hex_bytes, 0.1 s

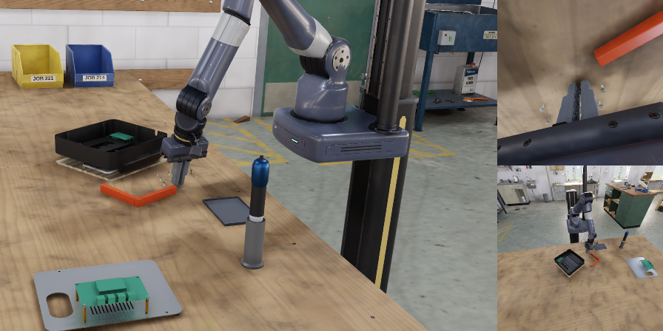R -132 646 1676, -15 97 20, -80 0 -60, 6. Base. Camera 664, 3 33 94, 100 -8 0

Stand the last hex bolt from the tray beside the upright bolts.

807800803800800800E60800800800
